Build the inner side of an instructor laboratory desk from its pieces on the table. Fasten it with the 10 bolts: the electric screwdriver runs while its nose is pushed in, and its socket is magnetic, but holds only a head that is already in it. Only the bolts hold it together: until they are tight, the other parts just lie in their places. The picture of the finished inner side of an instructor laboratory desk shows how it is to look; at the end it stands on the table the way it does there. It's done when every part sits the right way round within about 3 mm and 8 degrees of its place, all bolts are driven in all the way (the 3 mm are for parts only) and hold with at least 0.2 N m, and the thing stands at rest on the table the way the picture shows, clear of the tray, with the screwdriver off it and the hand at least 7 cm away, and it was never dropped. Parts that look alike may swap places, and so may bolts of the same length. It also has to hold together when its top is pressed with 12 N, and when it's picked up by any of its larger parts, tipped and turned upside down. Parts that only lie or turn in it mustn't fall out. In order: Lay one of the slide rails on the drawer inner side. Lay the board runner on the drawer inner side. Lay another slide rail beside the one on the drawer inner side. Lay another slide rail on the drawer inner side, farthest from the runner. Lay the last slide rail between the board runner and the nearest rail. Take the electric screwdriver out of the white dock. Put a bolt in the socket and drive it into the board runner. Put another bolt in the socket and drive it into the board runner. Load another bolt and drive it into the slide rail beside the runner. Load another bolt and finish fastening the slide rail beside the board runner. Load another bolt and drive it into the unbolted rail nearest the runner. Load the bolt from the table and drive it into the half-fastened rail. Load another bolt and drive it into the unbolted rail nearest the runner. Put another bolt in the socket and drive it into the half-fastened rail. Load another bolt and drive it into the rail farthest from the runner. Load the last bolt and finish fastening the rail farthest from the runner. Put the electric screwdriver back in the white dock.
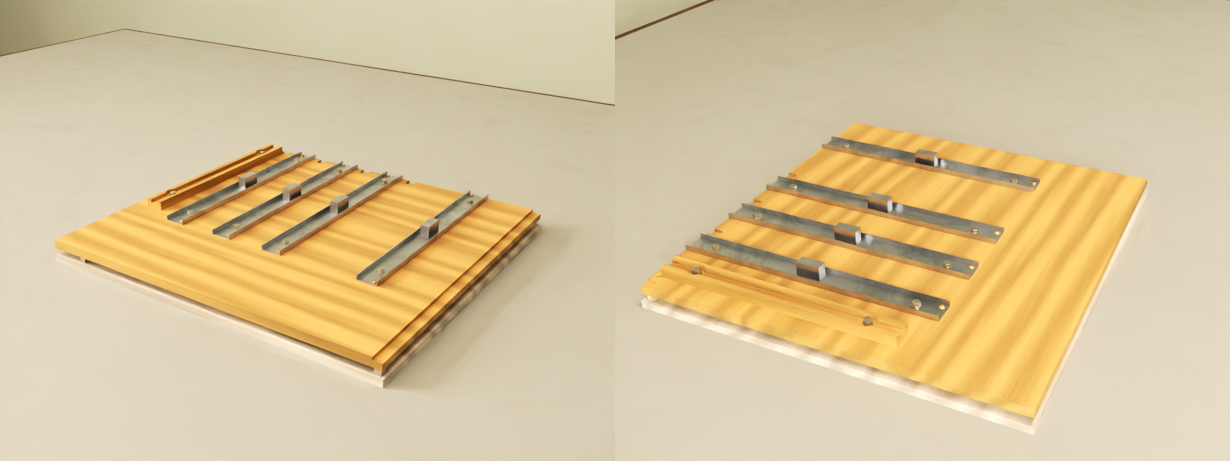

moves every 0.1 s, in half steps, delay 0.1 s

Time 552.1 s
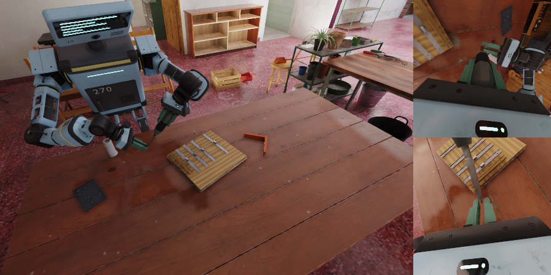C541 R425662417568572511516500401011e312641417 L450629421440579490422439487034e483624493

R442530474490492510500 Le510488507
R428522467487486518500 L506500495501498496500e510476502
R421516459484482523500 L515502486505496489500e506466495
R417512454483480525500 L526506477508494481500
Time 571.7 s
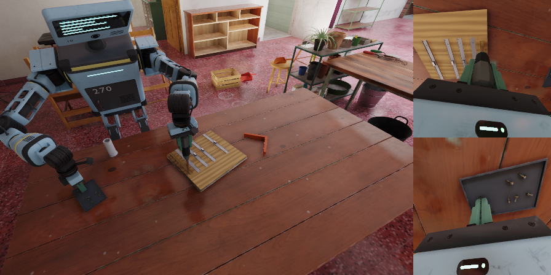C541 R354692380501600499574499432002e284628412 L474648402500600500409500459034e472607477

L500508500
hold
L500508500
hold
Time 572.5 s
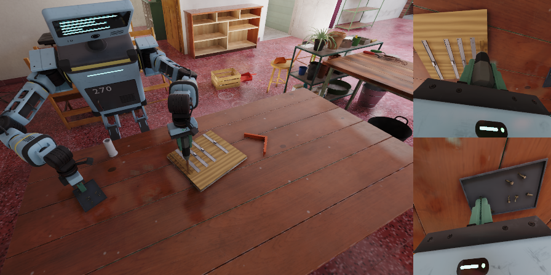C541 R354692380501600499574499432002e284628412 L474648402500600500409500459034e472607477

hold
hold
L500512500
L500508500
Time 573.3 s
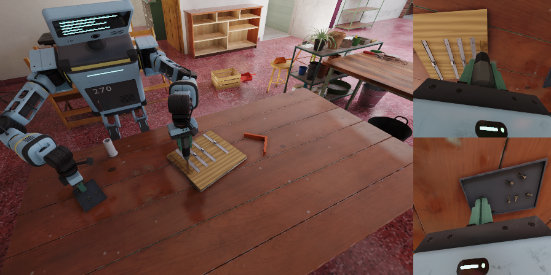C541 R354692380501600499574499432002e285628412 L474649402500600500409500459034e472607477

hold
hold
hold
hold
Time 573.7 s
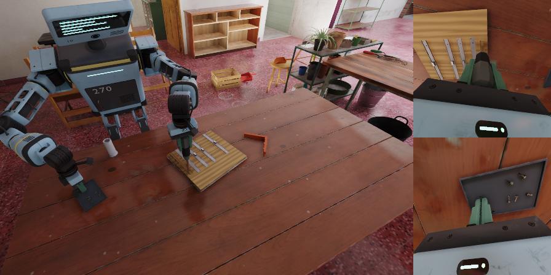C541 R354692380501600499574499432002e284628412 L474649402500600500409500459033e472607477

Re503518507 Le444596475
hold
L503514502
hold
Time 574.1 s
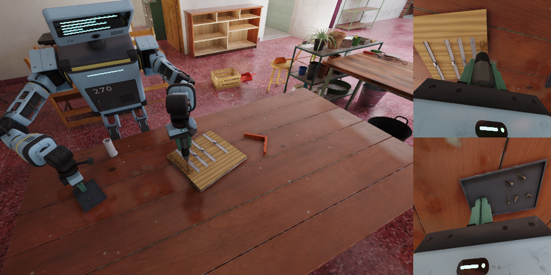C541 R354692380501600499574499432002e285630413 L473648401502600501408503461034e467614474

L503512502
L500510500
hold
hold
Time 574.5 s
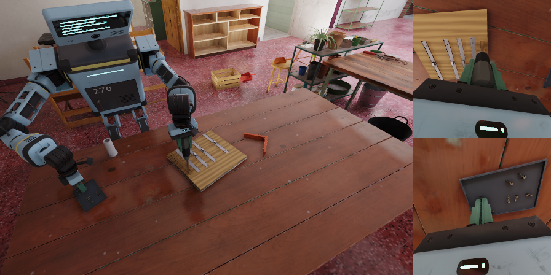C541 R354692380501600499574499432002e285630413 L474649402500600500409500459034e465618474

hold
hold
hold
hold
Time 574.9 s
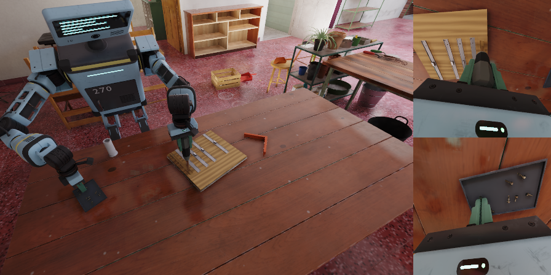C541 R354692380501600499574499432002e285630413 L474649402500600500409500459034e465618474

Le493512500
hold
L500510500
L500510500
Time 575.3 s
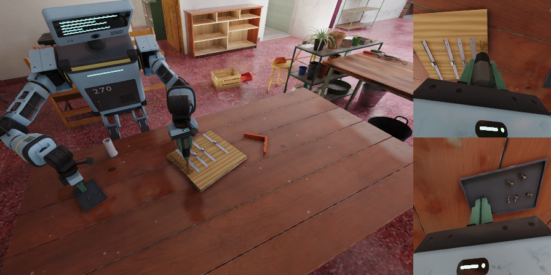C541 R354692380501600499574499432002e285630413 L474649402500600500409500459034e464619474

hold
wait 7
Le492512497
hold
hold
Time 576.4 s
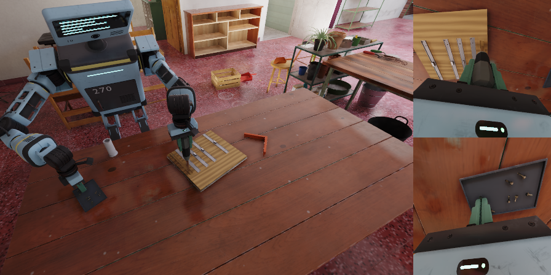C541 R354692380501600499574499432002e285630413 L474649402500600500409500459034e464620473

L500510500
hold
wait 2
R500494500 L500500500
R500478500 L499484502
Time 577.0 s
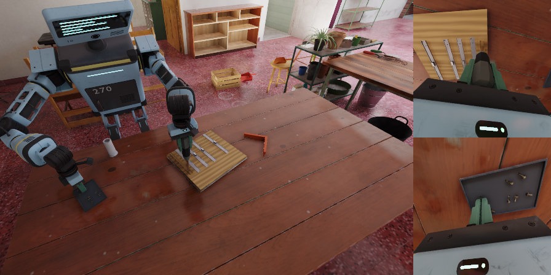C541 R354692380501600499574499432002e285630413 L474649402500600500409500459034e463620473

R506458502 L494464505499502504500e514478505
R514444508501504496500 L484440513498504510500e532456513
R532446520502510490500 L475436522496508519500e541458521
R555460533505516482500 L465454529495512528500e541482529
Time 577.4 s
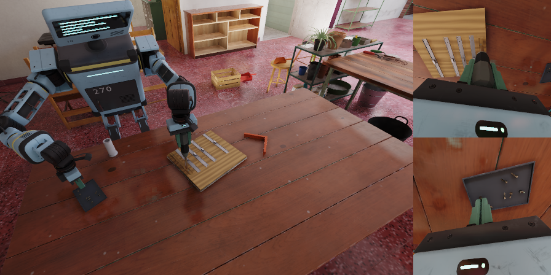C541 R356684380502600499573498431002e284627412 L472642403496600499408496461034e467616475

R572476543506520477500 L457470533493512534500e536506532
R578482545507522476500 L454474534491512533500e534512536
R581486545508522474500 L454476534490514535500e534512539
R578490545511522474500 L456478535490514535500e535510541
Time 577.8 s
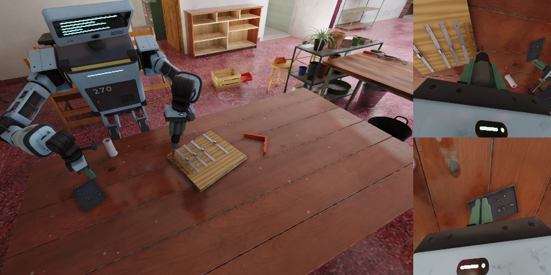C541 R370677389518598502561491421002e287629412 L463635410474596495409473470034e475615482

R577490544511522474500 L458478536489512534500e537508545
R577488544513524475500 L458478539489512534500e536508550
R578486545514522473500 L463482535490510532500e528512544
R581486545514520473500 L471484524491508523500
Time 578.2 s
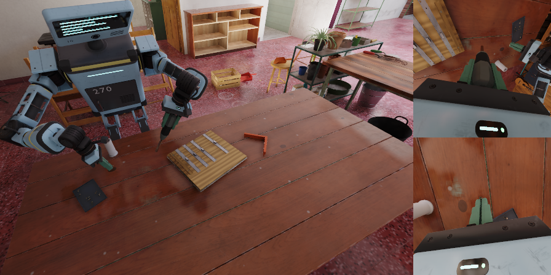C541 R387675399537593506544488411002e293634413 L454631418450586491416449481034e483618491

R581486545516520474500 L482490515494506515500
R583486546517520475500 L491494506
R581484545517520475500
R575484540516518477500
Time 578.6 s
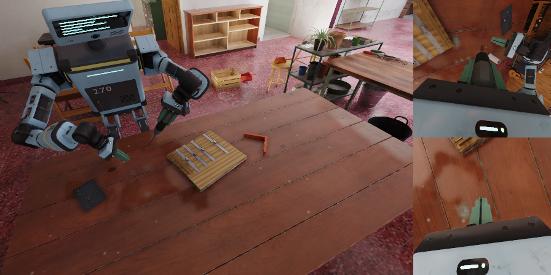C541 R406671409555583509528492404002e301640416 L450629421440579490422439487034e485620495

R560488532513514482500
R540492523509508487500
R521496512506504492500
R507498505
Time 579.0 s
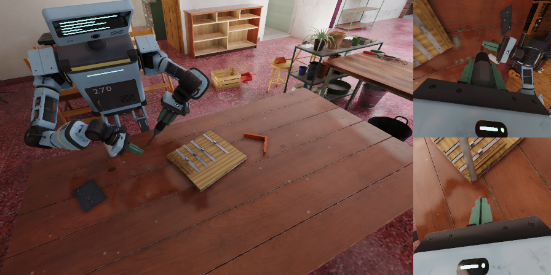C541 R419668416567573511517499401002e308646420 L450629421440579490422439487034e485620495

hold
hold
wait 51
R504494501
R512484501
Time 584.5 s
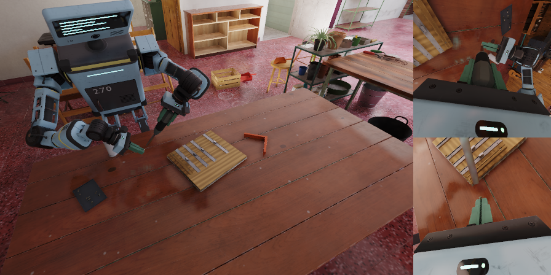C541 R420668416568572511516500401002e308646420 L450629421440579490422439487034e485620495

R515478503
R515478503
R513482502
R510484502
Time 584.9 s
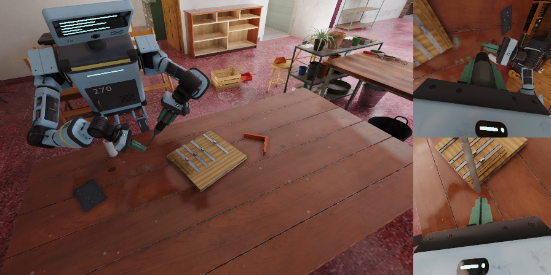C541 R423664417568572511516500401002e311644419 L450629421440579490422439487034e485620495

R508486503
R506488502
R509488501
R510486502
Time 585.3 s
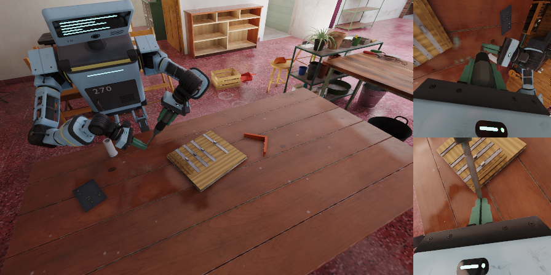C541 R425662417568573511516500401002e313643419 L450628421439579490422439487034e485620495

hold
R506490502
hold
hold
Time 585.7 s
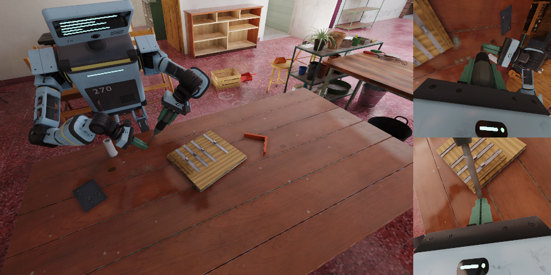C541 R425661417567573511516500401002e315642418 L450628421440579490422439487034e485620495

R502496501
R499500502
R497502500
hold
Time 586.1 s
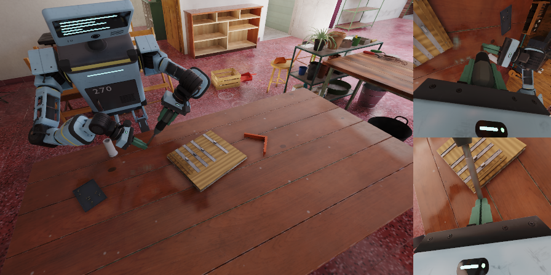C541 R425661417568573511516500401002e314642418 L450628421440579490422439487034e485620495

hold
hold
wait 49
R499500502501500498514
R499500502501500498509
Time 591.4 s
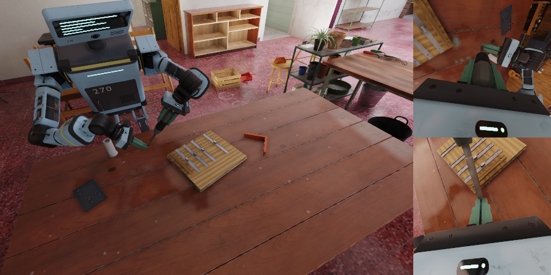C541 R425661417568573511516500401002e314643418 L450628421440579490422439487034e485620495

hold
L502496501
R494508498
R485518497
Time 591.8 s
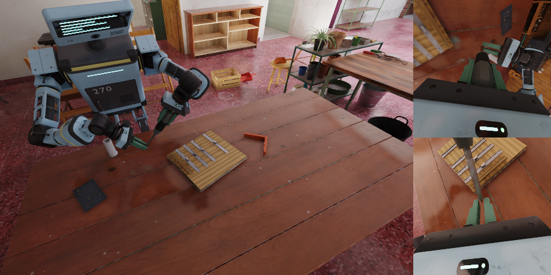C541 R425661417568572511516500401011e313643419 L450629421440579490422439487034e485620495

R472526490504506505500 L499496502
R459530481511514512500
R449526472518524520500 L502500504502498497500e505492506
R446522462522534525500 L505504511505496489500e514480512
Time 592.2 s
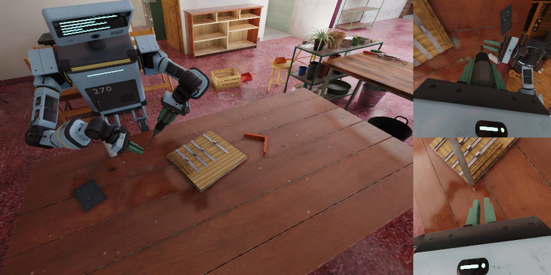C541 R418667414564576510509506401011e309644419 L450629422440579490422439487034e485620495

R446516455524538529500 L509506516507494480500
R446512455524540529500 L511508520510490475500e512478511
R445512457522542528500 L512508521510488472500
R443516460519544528500 L514508522511490471500e514468512
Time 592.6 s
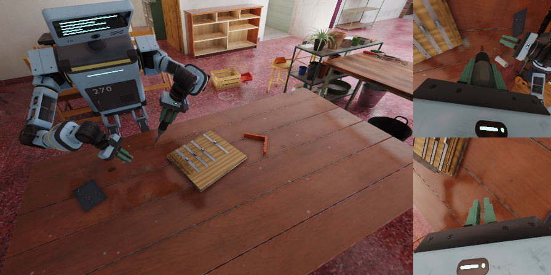C541 R406671404550586508476523406011e305642417 L452631425454589492414454478034e488616498

R441514459517544529500 L513508524511490471500e515460513
R444512458515544528500 L511506522508488471500e512460511
R444510458513546526500 L511508522508488471500e509462511
R445510459510546527500 L514508522508488471500e507460507
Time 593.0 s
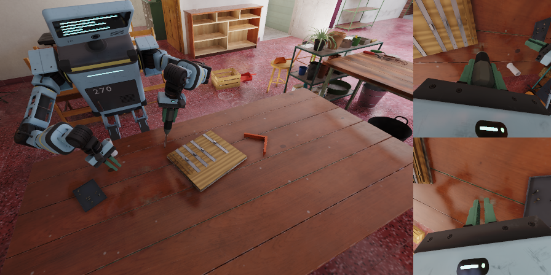C541 R393674395534594506441526423011e303639415 L454633430476597496408476468034e490608500

R445510459508546527500 L514510522508488471500
R445510459506548526500 L511516520506490475500e503480502
R447510458504548525500 L507522515504492481500e502482504
R445510459502548526500 L503524510
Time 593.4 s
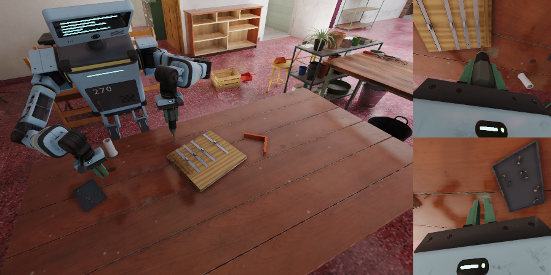C541 R381676386516599503414515452011e302636414 L457637435497600499408497460034e491602501

R452514464500544522500 L500516503500500497500e502496504
R461526472499536519500 L499510502
R472526480498522513500 L500496500500500500500
R487526491499510504500
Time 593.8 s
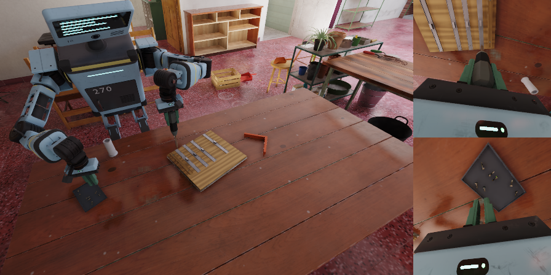C541 R371680379501600500402501480011e302635413 L457640435500600500409500459034e492601502

R497524498
hold
hold
hold
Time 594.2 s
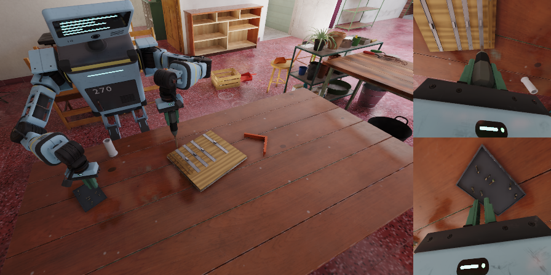C541 R370684378500600500402500482011e302636414 L457640435500600500409500459034e492601502

hold
hold
hold
hold
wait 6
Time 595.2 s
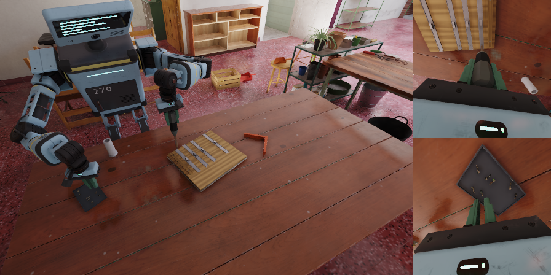C541 R370684378500600500402500482011e302636414 L457640435500600500409500459034e492601502

hold
hold
hold
hold
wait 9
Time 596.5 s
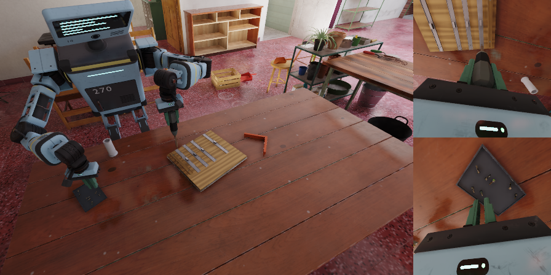C541 R370684378500600500402500482011e302636414 L457640435500600500409500459034e492601502

hold
hold
hold
hold
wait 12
